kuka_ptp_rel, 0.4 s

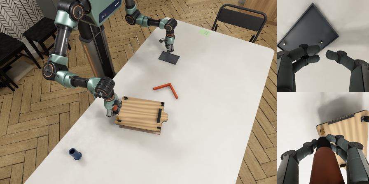R joints 5 54 102 56 -100 -85, 435 -467 196, 3 1 -100, -8 100 1, 17, tips 0 -18 144, 12 15 145, -12 18 146. L joints 1 3 100 3 -101 -41, 422 254 45, 0 1 -100, -76 66 0, 11, tips 0 14 130, 12 -14 131, -12 -14 131. Torso joints 780. Base. Camera 829 -781 1088, -32 45 -83, 86 52 -5

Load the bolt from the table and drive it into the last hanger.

R: PTP_REL {A1 0.06, A2 -0.38, A3 -0.24, A4 -0.39, A5 0.02, A6 -0.24}
R: GRIP(3.0)
L: GRIP(10.7)
